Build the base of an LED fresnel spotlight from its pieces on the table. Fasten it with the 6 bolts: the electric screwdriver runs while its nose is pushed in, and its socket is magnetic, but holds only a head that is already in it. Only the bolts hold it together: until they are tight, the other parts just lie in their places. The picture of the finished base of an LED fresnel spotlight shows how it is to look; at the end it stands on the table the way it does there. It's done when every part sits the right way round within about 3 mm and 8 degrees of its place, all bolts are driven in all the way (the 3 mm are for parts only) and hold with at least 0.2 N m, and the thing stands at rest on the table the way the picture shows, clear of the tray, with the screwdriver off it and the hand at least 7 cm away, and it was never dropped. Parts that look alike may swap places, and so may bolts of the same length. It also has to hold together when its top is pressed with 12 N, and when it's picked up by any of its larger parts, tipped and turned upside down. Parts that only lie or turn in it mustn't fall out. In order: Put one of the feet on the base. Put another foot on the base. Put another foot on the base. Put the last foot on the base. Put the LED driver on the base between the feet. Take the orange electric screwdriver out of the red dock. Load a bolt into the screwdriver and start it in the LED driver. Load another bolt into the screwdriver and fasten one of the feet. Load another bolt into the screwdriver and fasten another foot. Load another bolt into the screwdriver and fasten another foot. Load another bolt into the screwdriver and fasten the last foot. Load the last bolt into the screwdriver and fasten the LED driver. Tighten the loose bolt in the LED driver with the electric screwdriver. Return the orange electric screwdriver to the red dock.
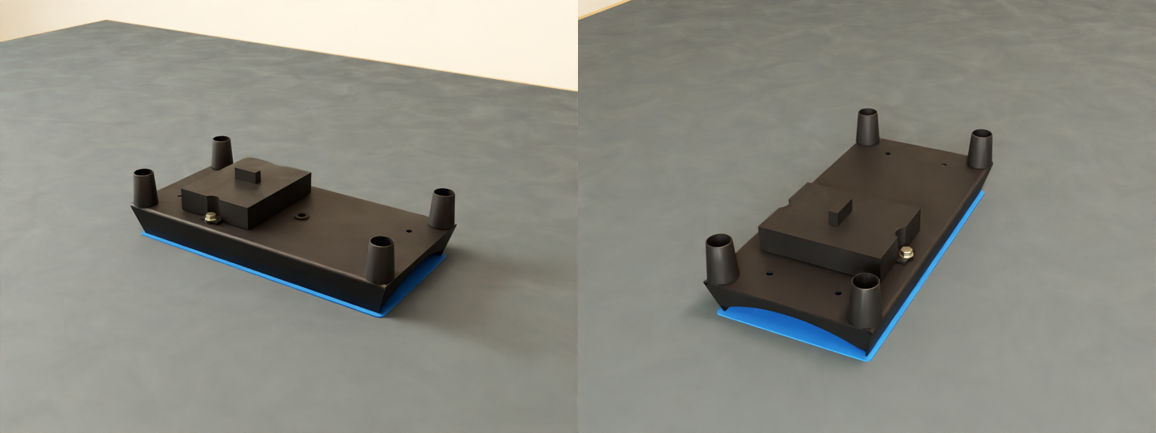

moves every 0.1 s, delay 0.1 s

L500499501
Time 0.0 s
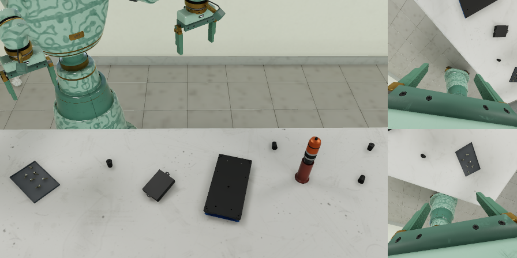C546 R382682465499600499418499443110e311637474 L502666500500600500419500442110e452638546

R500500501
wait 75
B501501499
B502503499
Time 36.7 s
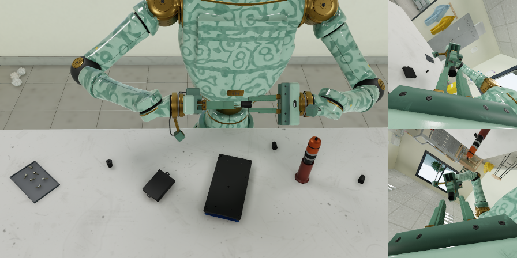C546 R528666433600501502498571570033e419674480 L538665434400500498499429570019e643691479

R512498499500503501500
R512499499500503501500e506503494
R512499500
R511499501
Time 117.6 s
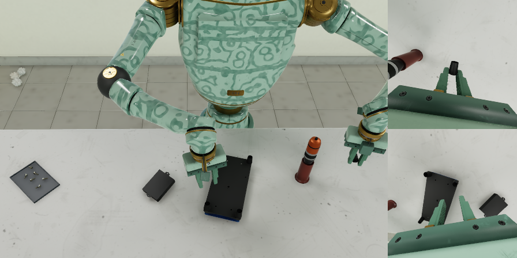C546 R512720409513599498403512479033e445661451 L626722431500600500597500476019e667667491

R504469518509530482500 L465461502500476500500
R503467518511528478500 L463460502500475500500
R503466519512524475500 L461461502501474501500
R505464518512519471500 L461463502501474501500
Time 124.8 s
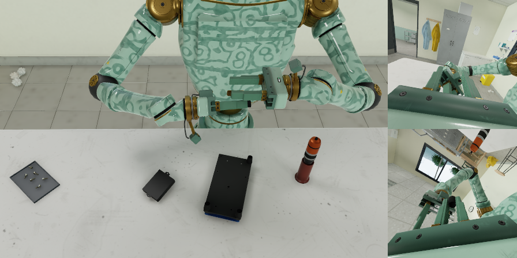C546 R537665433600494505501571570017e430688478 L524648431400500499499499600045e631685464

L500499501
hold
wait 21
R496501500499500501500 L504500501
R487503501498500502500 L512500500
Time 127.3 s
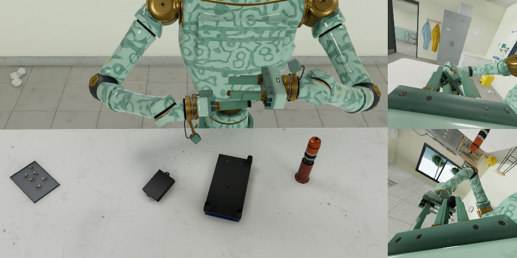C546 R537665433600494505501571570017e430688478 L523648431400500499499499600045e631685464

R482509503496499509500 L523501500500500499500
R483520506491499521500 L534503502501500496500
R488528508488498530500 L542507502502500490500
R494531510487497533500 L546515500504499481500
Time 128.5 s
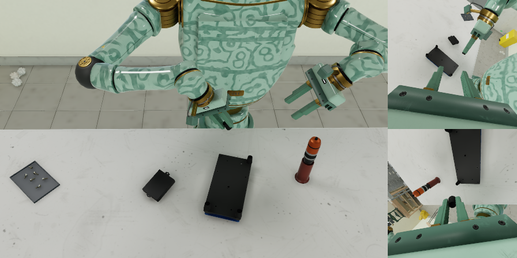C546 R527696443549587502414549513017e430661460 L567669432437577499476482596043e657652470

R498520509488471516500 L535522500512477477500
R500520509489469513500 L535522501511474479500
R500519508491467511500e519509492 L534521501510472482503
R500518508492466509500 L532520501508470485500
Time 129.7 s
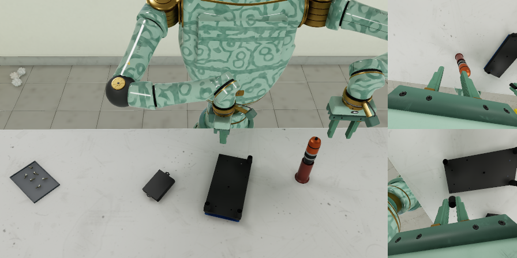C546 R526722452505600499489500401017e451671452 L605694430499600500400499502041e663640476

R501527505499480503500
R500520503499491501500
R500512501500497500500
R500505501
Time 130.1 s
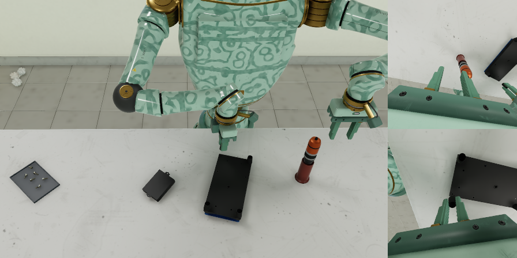C546 R526733454500600499519499402017e454678454 L605694430500600500400500499041e663640476

hold
hold
hold
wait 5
R499502500e500505503
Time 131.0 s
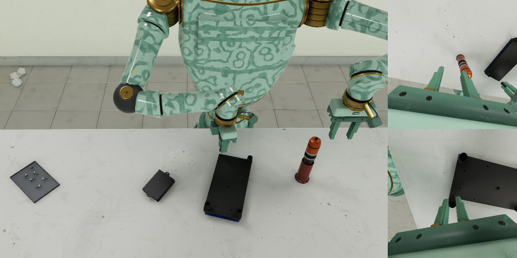C546 R526735454500600499520499402017e454679455 L605694430500600500400500499041e663640476

R499507500499500500500
R500511500498500500500
R500513500497500500500
R500512501
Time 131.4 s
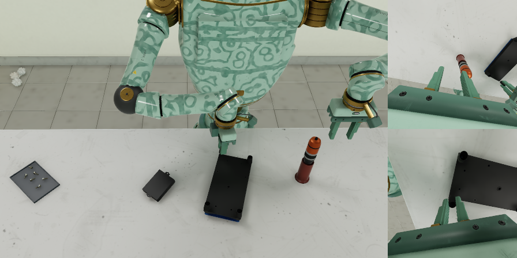C546 R526738454500600498520498402017e454682457 L605694430500600500400500499041e663640476

R500509501
R500506500
R500504500
R499504500
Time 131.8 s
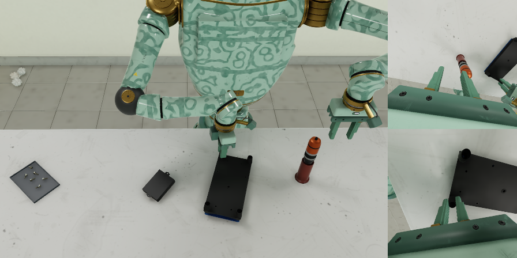C546 R526742454500600496520497402017e454684458 L605694430500600500400500499041e663640476

hold
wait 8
R499503501
R498502501
R497502501500500500500
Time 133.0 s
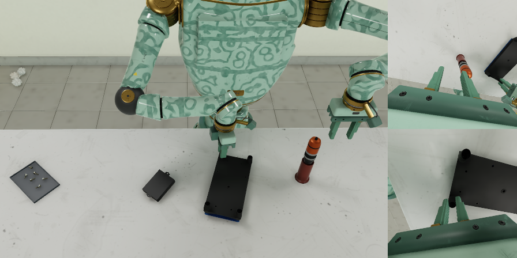C546 R526742454500600496520496402017e454684458 L605694430500600500400500499041e663640476

hold
hold
R499500500
R498500500
hold
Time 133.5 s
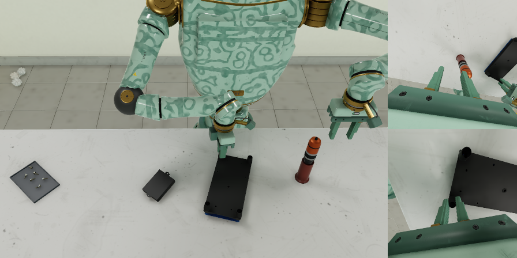C546 R525742454500600496520496402017e453684459 L605694430500600500400500499041e663640476

R499501500
hold
hold
hold
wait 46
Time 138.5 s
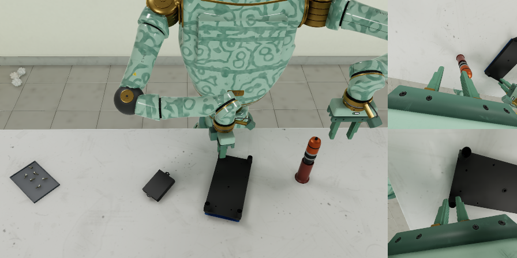C546 R525742454500600496520496402017e453684459 L605694430500600500400500499041e663640476

hold
hold
hold
R499501500500500500516
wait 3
R500498500
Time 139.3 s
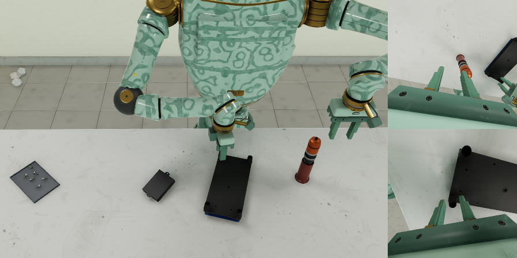C546 R525743454500600496520496402033e453685459 L605694430500600500400500499041e663640476

R500492500
R500485500500500500505
R493480497500497500500
R484478492500494501510
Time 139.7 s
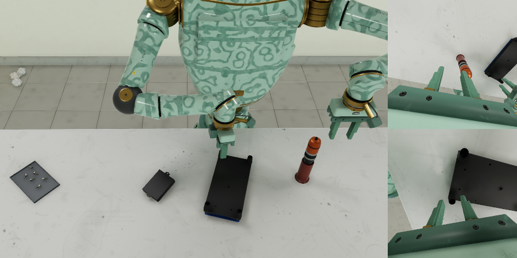C546 R525738454500600496521496402038e453683458 L605694430500600500400500499041e663640476

R472482486501490501500
R463488481501486500510
R459491478501484500500e465492517
R458493477501484501510
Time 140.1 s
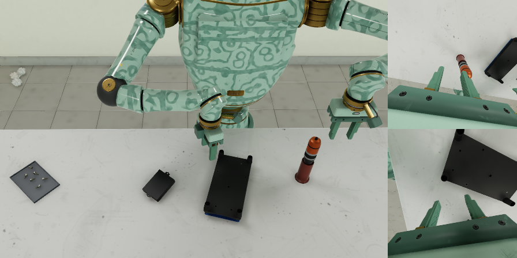C546 R514731448500600497534497406058e442676459 L605694430500600500400500499041e663640476

R458494478500484501500
R460493478500485500510
R459491477501485500500
R459491478501484501508
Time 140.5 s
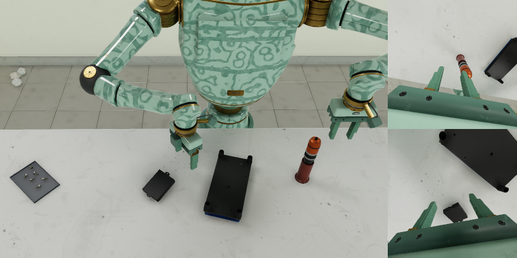C546 R493728436501600498558498419078e429672467 L605694430500600500400500499041e663640476

R461496479500485501500
R465503481500486500504
R473512487500489500500
R481519491500493500500
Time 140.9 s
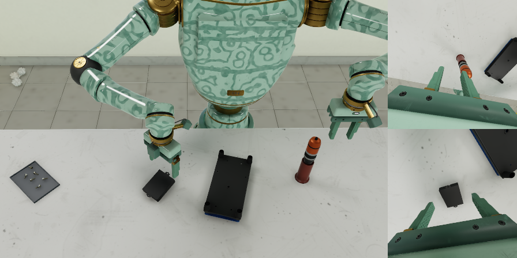C546 R477728427501600500575499434090e422668472 L605694430500600500400500499041e663640476

R490518495
R497513498499499501500
R500507500
hold
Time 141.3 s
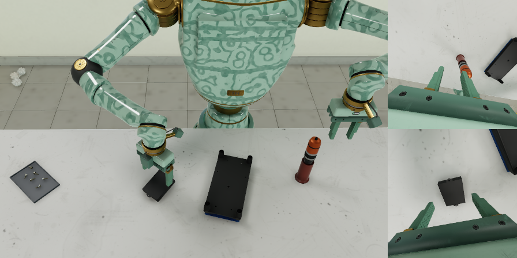C546 R473735425500600500578500437090e421671475 L605694430500600500400500499041e663640476

hold
hold
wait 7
R501500501501500499495
R503505503504500496500
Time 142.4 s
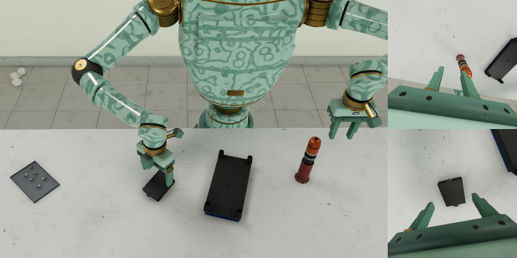C546 R473735425500600500578500437086e421672475 L605694430500600500400500499041e663640476

R505510505508500493493
R507514507511500491500
R507517508512500490500
R506517506507500494500
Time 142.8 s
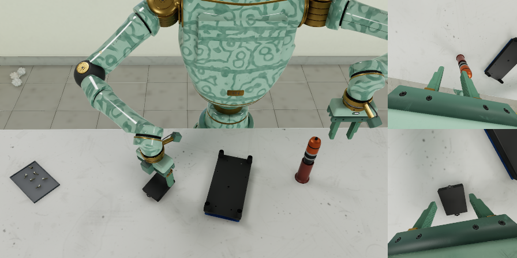C546 R476740428511598513578499437078e423674474 L605694430500600500400500499041e663640476

R504514504502500498500
R502512504
R502509502
R501505501
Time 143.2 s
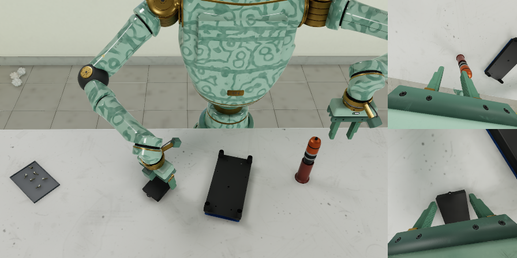C546 R477747429515597518578499437078e425677474 L605694430500600500400500499041e663640476

hold
R500500501500500500500
R500500500500500500460
R500500500500500500460
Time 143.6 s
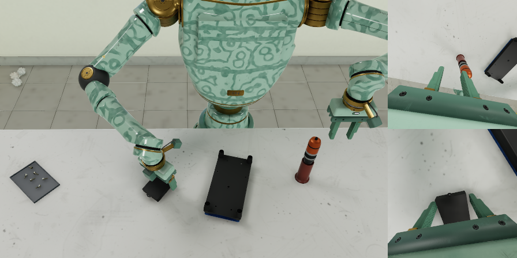C546 R477747430515597518578499437075e425678475 L605694430500600500400500499041e663640476

R500499500500500500460
R500499500500500500490
R500499500500500500490
R500499500500500500490
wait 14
R500497501 L498498501500498501503
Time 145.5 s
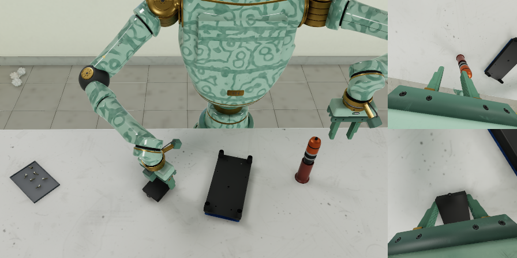C546 R477747429515597518578499437064e425678474 L605694430500600500400500499041e663640476

R500489501 L490495502500492504500
R501478501 L481491503501485508511
R502465501500503500500 L472486503502479513500
R503457501501508500500 L465483504503475519508
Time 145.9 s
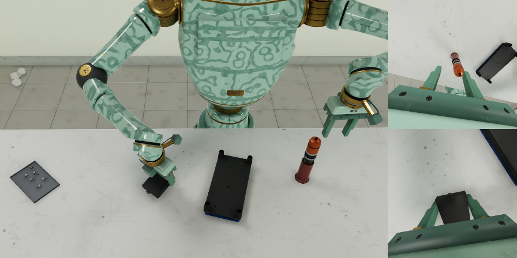C546 R478741430515597517577499437064e424676474 L599691431491600501402492482052e663639475

R507458501504519501500 L463481504505476523500
R510465501506529502500 L463480504507478526507
R512473501507534502500 L463481503508481530500
R512480501507535502500 L465482503508486532506
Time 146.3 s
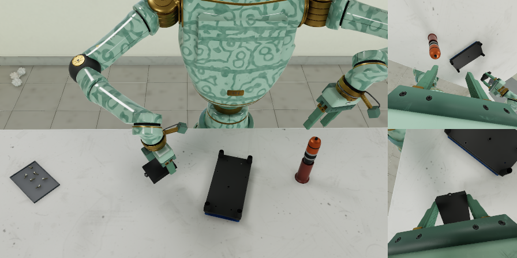C546 R481724430519597517552505415064e421667472 L583683432457590500423463448067e664639477

R512484500507535503500 L468482503507490534500
R512487499508535503500 L471481503506493536504
R512487499508535502500 L474481503505496536500
R511487500509535501500 L475481502504498536505
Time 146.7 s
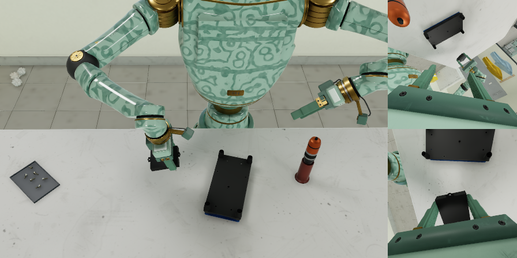C546 R486718430524596516500516401064e421662470 L570674432418558500457438434077e667647483

R511487500509534501500 L472481501504498536500
R511487500510534502500 L469482501503498534500e489547500
R512486500511534501500 L467486501502498526500e482552496
R513486500511534500500 L470491501502499517500e479543494
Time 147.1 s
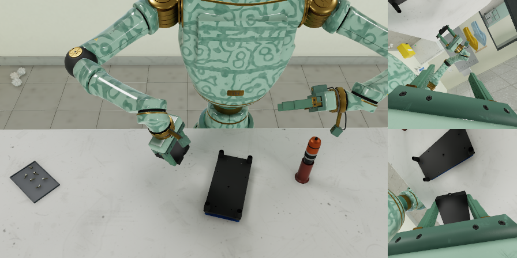C546 R491712430530594515450529418064e421659469 L558667433401512499492429430082e665662485

R513485500512534498500 L477495501501500509500
R515484501513533497500 L486498501500500504505
R516483501513533496500 L493499501e495507498
R517482501514532494500
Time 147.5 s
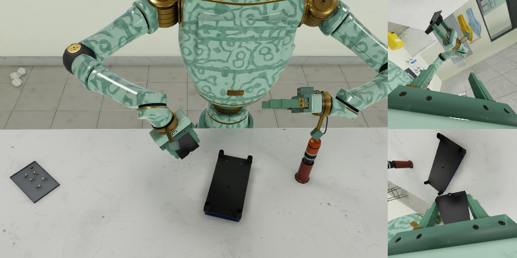C546 R498705430540590514419543460064e421655468 L549665433400500499501429429082e658674482

R518481500515530491500
R520479499516529488500 L500500501500500500505
R522477499517527484500 L500500501500500500505
R523476500517524481500 L501500500500500500497
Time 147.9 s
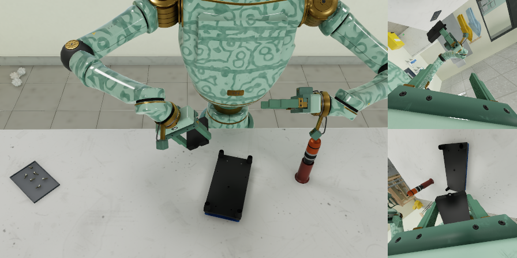C546 R507697429560579512420559511064e419653470 L549665433400500499501429429087e658675482

R523473500517520477500
R524470500516517473500 L500499501
R524469500514514470500
R526469501514511469500
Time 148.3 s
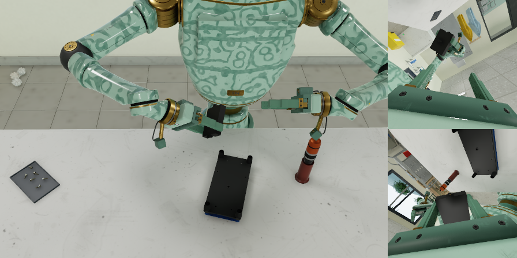C546 R517685429586550507453574548064e417657474 L549665433400500499501429429084e658675482

R531469500514508468500e510537504
R534471499513506471500e520546501
R535479499509504479500e526544497
R532487500505502488500e526532494
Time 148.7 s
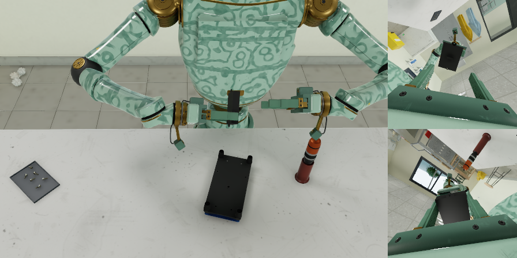C546 R529673429599512503489574566064e421672475 L549665433400500499501429429084e658675482

R525494501
R517498502
hold
hold
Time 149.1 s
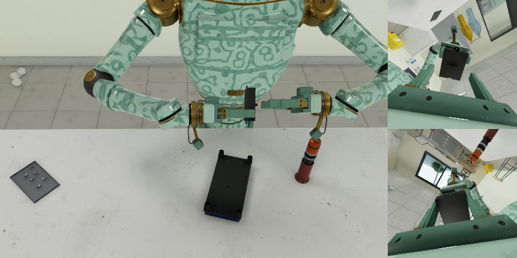C546 R541670429600501502498572570064e429680472 L549665433400500499501429429084e658675482

R500500501
hold
R500500500500500499500
R500499501
R500499501
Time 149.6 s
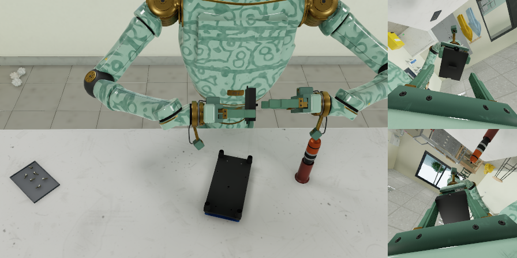C546 R541670429600501502498572569064e429680472 L549665433400500499501429429084e658675482

hold
hold
hold
L497500500
L492501500
